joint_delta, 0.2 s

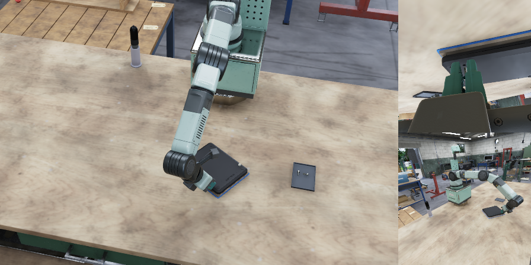R joints -5 82 -15 46 33 86 22, 543 35 48, -46 33 -82, -59 -81 0, 8. Camera 1547 169 1249, -71 -12 -69, -20 98 3

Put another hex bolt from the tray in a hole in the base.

R495496502516501489497498
